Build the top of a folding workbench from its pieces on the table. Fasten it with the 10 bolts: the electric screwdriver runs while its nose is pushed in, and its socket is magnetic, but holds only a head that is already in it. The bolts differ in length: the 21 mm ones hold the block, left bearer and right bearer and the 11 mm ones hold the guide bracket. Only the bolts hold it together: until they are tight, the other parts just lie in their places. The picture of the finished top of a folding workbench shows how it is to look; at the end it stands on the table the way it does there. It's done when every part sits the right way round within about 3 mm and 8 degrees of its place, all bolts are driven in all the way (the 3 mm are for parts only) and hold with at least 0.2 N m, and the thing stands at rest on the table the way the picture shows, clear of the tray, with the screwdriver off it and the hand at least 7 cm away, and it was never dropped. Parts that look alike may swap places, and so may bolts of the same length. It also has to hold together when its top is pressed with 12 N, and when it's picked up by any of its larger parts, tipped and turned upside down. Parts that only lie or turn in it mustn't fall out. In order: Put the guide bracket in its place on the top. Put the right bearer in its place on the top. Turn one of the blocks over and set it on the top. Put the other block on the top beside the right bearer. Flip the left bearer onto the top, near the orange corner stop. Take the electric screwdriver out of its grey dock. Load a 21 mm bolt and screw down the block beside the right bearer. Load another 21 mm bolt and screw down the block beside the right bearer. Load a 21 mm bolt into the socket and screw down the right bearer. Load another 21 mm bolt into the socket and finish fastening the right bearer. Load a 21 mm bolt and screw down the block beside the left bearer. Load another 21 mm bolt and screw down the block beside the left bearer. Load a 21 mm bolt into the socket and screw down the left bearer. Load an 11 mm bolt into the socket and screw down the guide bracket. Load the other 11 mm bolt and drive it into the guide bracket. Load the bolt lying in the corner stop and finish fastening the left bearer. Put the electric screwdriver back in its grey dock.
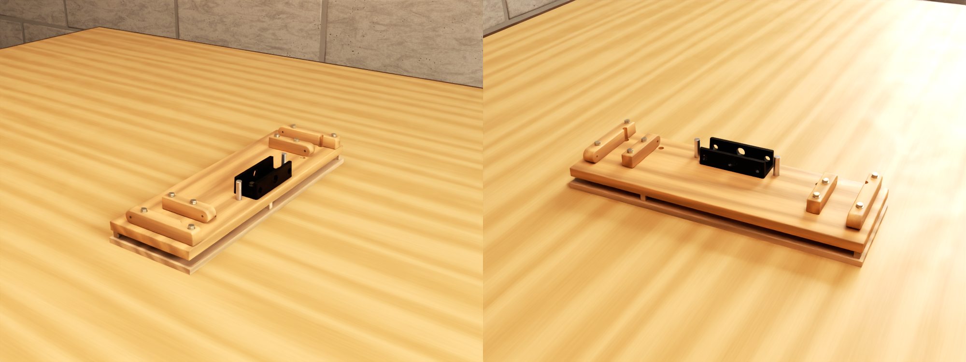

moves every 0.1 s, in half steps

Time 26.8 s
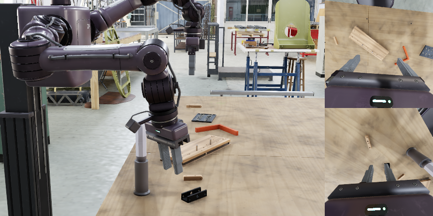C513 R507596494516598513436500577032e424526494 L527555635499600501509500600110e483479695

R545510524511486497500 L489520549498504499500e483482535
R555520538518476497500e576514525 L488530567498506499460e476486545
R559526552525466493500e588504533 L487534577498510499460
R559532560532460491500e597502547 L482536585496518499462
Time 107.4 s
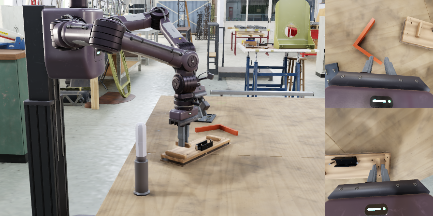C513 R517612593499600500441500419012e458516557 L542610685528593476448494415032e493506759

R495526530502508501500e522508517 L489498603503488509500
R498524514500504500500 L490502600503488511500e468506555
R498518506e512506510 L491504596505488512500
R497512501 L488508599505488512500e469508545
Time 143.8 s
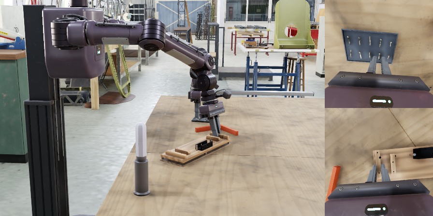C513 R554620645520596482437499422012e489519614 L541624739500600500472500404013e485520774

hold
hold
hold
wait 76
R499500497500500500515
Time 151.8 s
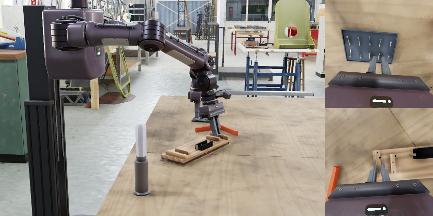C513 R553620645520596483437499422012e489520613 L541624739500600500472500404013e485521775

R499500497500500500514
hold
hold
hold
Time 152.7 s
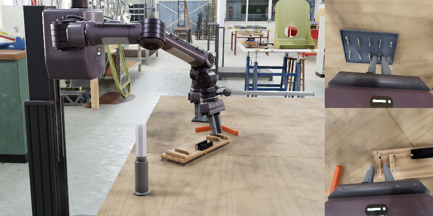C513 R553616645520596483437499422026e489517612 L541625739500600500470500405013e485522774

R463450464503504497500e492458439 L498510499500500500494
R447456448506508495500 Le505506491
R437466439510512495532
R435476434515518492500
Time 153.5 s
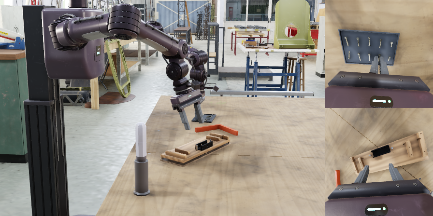C513 R528603620531595496422523442058e467507566 L541626739500600500470500404005e485523774

R430488435528530490500
R430488435528528490500
R432486435528528492500
R432482435530528492500
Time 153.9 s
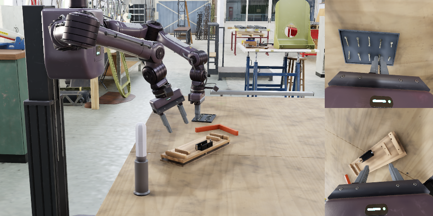C513 R512600605539592508414540468058e437513547 L541626739500600500471500404005e485523774

R433482438530528492500
R435482434531526495500
R433482431532526497500
R433484433532526497500
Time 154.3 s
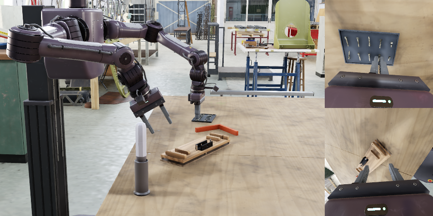C513 R497596591547586521413548497058e398523544 L541626739500600500471500404004e485523774

R434486436532526497500e361538549
R434488436532524497500
R432488435534524500500
R435488434535524502500e427516553
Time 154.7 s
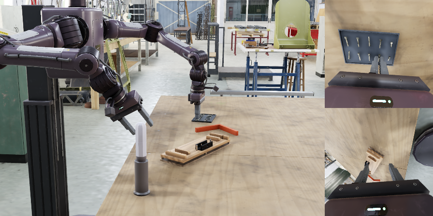C513 R482593576554578532416547526058e370529558 L541626739500600500470500404004e486523774

R439486433535522502500
R440484429535520502500
R442484423536520505500e480498517
R449488421538520505500
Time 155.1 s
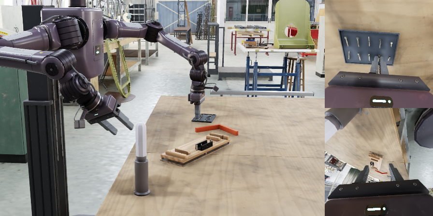C513 R469590563558570542421537548058e361530566 L541626739500600500470500404004e486523774

R460490419536518505500
R477488413536516507500
R496490411536514507500e560486449
R524494415530512505500
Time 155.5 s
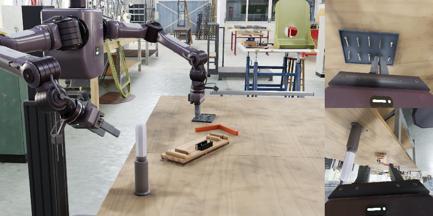C513 R462587541563557553428515568058e368527559 L541626739500600500470500404004e486523774

R546498424524510505500
R560502435519508506500
R566508449513506504500
R566514476
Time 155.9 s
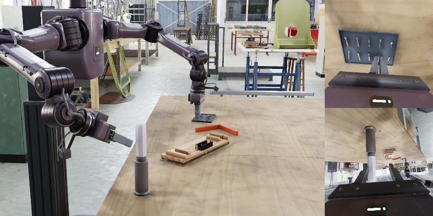C513 R474588526564550558432501574058e389524547 L541626739500600500470500404004e485523774

R559520506502502501500
R547524525
R538526533
R529522530
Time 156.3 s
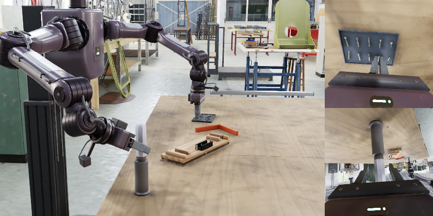C513 R485593528564549559433499574058e394526546 L541626739500600500470500404004e485523774

R518516522
R509506513
R501500504
hold
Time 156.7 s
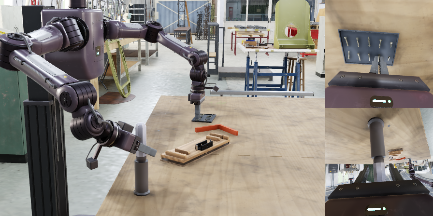C513 R489596531564550558433500574058e394527546 L541626739500600500470500404004e485523774

hold
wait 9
R497498501500498500500 L500504500
R497498503500496500460 L503504499
R495500503500496500460e514484496 L505504497
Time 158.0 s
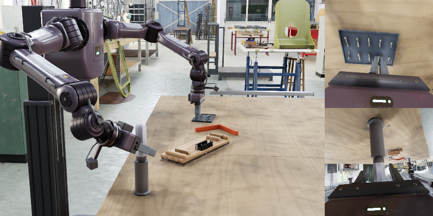C513 R488596531564550559432500573058e395527546 L541626739499600500470500404004e486523773

R496500501500496500460 L507504498
R497498501498496499500
R497500503497498501460
R497498503500500500469
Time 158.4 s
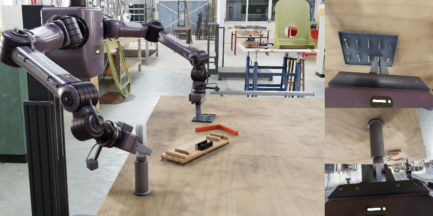C513 R488596531562550561430500571029e396524545 L542626738499600500470500405004e486522772

L500504500500500500495
hold
hold
hold
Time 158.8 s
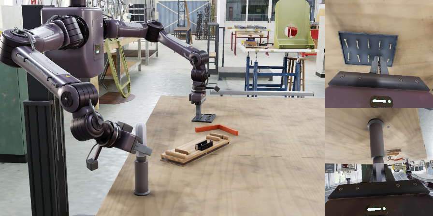C513 R488596531562550561430500572029e396524545 L542626738499600500470500405004e487522772

hold
hold
hold
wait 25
R499496502 L497502503
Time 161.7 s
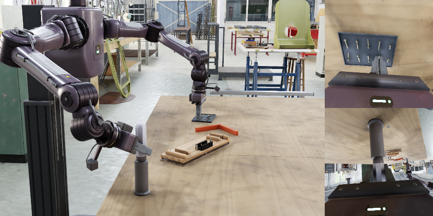C513 R488596531562549561430500572029e396524545 L542626738499600500470500405002e487522772

R497482501 L497488503
R497464503 L498470499498500499500
R497436503 L496454478492504493500
R497418503 L495448456483510488500
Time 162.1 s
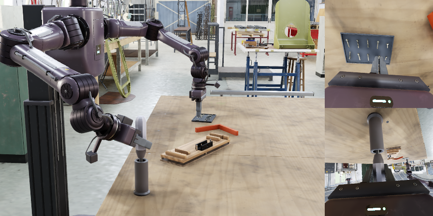C513 R488589531562550560430500572029e394524546 L542621736501600498469498405002e485520775

R499408504 L494458438470518480500
R503406503 L495468427459524471500
R505418512 L496476425455528463500
R508434530 L498482426454528459500
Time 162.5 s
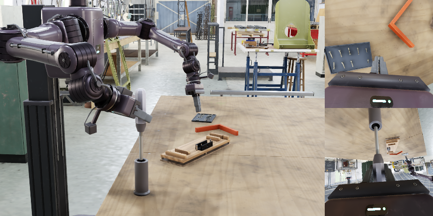C513 R488571532562550560430500572029e392522546 L541613720518593469451482415002e474521786

R517450553500500500500 L497484422455526457500
R527462575500502500500 L495484421457524455500
R531478589 L495486421458520452500
R531488595501504498500 L495488421459518450500
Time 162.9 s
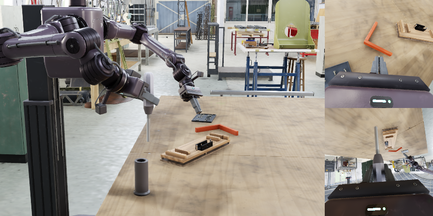C513 R494563547562551560431500572029e386526549 L540610702537568437429477433002e465527792

R531494597501506498500 L495488421462518448500e505544489
R533496598500508500500 L496488419462514446500
R533496596500508500500 L495488421463510449500
R533496596501506498500 L496486425469506453500
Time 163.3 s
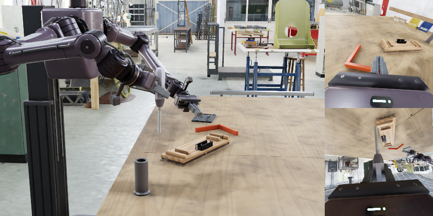C513 R502563568565551556435500576029e382531551 L539607684548531418416490447002e468539788

R533498598501506498500 L495488436478504464500
R533500598501508498500 L494490444486502477500
R533500598501508498500 L495492456491500489500
R533498598500506500500 L495496469
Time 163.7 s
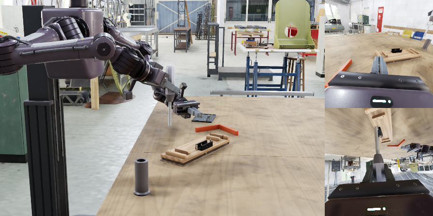C513 R509563587568550553439500579029e386530549 L539605672550511414414499450002e472549780

R533498598500506500500e559480478 L498498487499500497500
R534496599501508498500 L499500497
R534494599501508498500
R532498600500506500500
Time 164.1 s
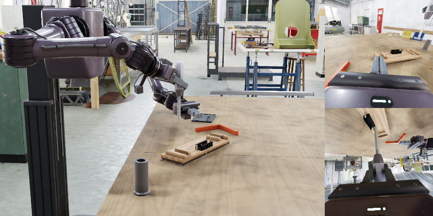C513 R519563611571550549444500583029e401524544 L538605669550509414414500449002e472550778

R534498600500506500500
R534498599501508498500 L497498501
R533498598501508498500
R529500597500506500500
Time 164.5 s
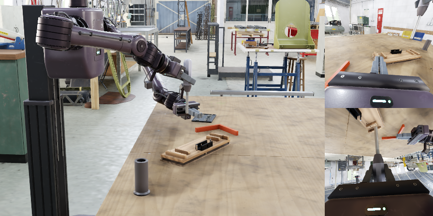C513 R526563630574550545448500585029e427512544 L538605669550510414414500449002e472550778

R531498597500506500500
R533496598501506498500
R535494597501506498500e619468574
R536494593
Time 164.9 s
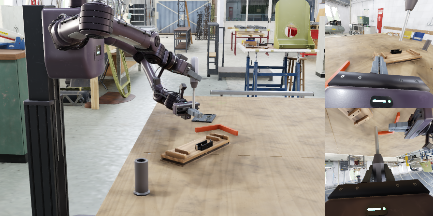C513 R534563651576550542452500588029e455504556 L538605669550510414414500449002e472550778

R532498585501502498500
R526504573500502500500e570492572
R516510551
R507516531
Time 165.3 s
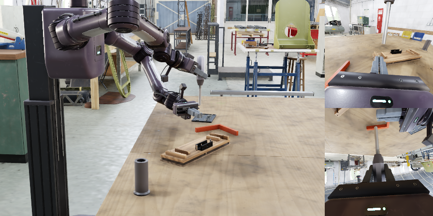C513 R542564670577550540454500589029e470502571 L538605669550509414414500449002e472550779

R502520513
R499516502
R497508497
hold
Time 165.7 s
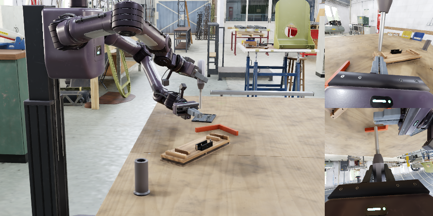C513 R542568672577550540454500589029e472504572 L538605669550509414414500449002e472550779

hold
hold
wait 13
R498502499
R498508499498500499500
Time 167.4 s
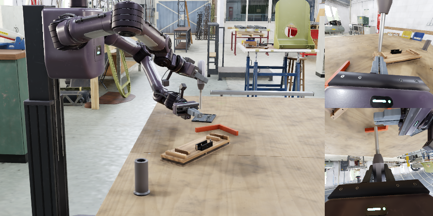C513 R542569671577550540454500589029e472505572 L538605669550509414414500449002e472550779

R498510499
R497508501
R496506501
R496504499e505498506
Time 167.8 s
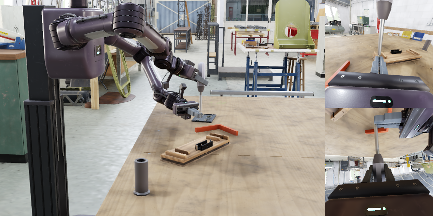C513 R542571672577550540454501589029e473506573 L538605669550509414414500449002e472550779

R496502499500500500500
R498500499
R496502499
hold
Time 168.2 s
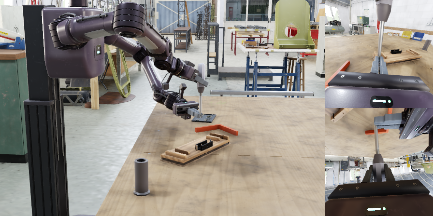C513 R542572672577550540454501589029e473505574 L538605669550509414414500449002e472550778

R496500499
hold
R496498499
R496498499
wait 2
L498496499
hold
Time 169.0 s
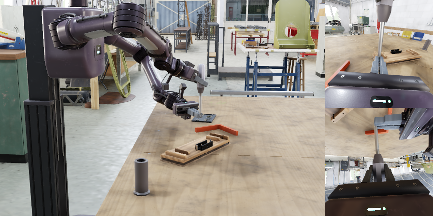C513 R542572672577550540454501589029e473506573 L538605669550510414414500449002e472550778

L498496499500500500500
hold
hold
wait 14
R496500499499508502500 L498498499500492500500
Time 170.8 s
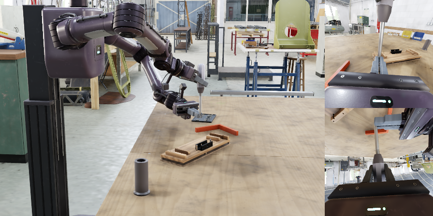C513 R542572672577550540454501589029e473506573 L538605669550510414414500450002e472549779

R497502495499522502500 L498498499498478499500
R497504495500532500500 L498498499499468497500
R497502495500536500500 L500496500501464498500
R499500497501526498500e526524544 L499494502500474500500
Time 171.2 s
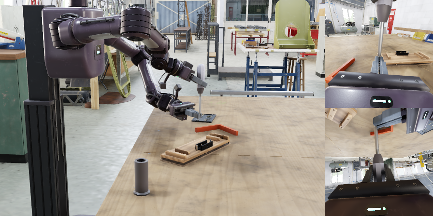C513 R542573671583551522474501596029e479510581 L538605669568510427427500432002e470555777

R498500499502508501500 L499496502498494499500e504504495
R498500499502490501500 L499494497499512497500
R496500501500474500500 L497494495499526497500
R493500502499466502500 L495494494498534499500
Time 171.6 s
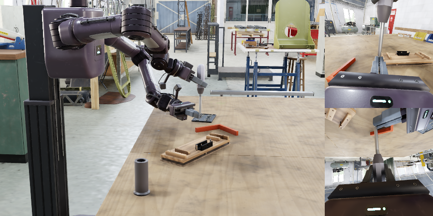C513 R542573671582550527468500595029e477507579 L538605669563510423423500437002e471553778

R494498505499464502500 L497492497500536500500
R494500506500464500500e475488467 L496496499500536500500
R492500504500464500500 L497496497498536499500
R492498504499464502500 L495494496499534497500
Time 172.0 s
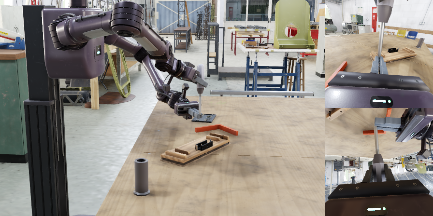C513 R541573672572550548444501583029e471505571 L538605669539509408408499461002e474548778

R494496505499468502500 L496498499501530498500
R495498503500480500500 L498498499500518500500
R498498499500498500500 L498498499500502500500
R499500497502514501500e509496511 L496498499500486500500
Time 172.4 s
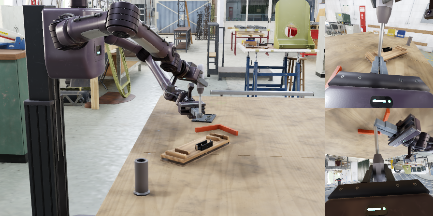C513 R541573673563550559432501573029e469505568 L538605669526509404403500474002e476547777

R501500498500528500500 L498498499500472500500
R501498496500532500500 L497496501500468500500
R501498496503530499500 L499498502500472500500
R499500496503522499500 L500498500500480500500
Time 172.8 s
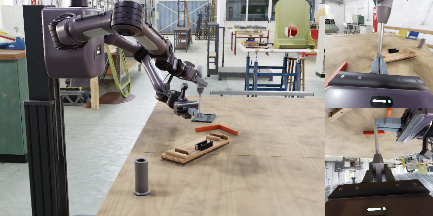C513 R542573672575551543450501586029e473505573 L538605669546510412412500453002e472549779

L498498499498490499500
R498498499
hold
L498496499501500498500
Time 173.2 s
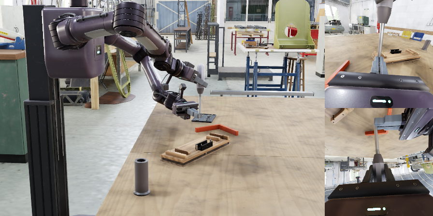C513 R542573672576551540453500588029e473505574 L538605669550510414414499449002e472550779

hold
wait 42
L498498499500500500515
L498498499500500500511
hold
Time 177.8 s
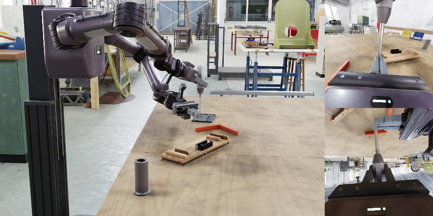C513 R542573672576551540453500588029e473505574 L538605669550510414414500450002e472550779

hold
hold
L496500499
L495500503
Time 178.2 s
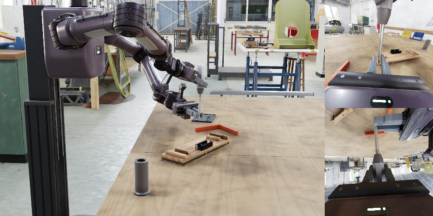C513 R542573672576551540453500588029e473505574 L538605669550510414414500449013e472550779

L489498515
R498496493 L485498535503500503500
R501494482 L487502557509500511500
R500494465e480494477 L495506572516498524500
